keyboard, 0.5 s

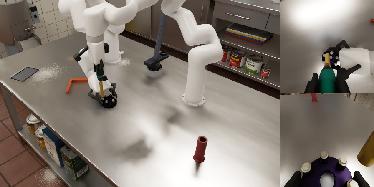R -171 838 1099, 52 52 -68, -79 0 -61, 84. L -196 627 1059, 0 100 0, -46 0 89, 32. Camera 861, 0 59 81, 100 0 0

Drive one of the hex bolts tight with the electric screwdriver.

R> x4 L> d4 f7 w12 x32
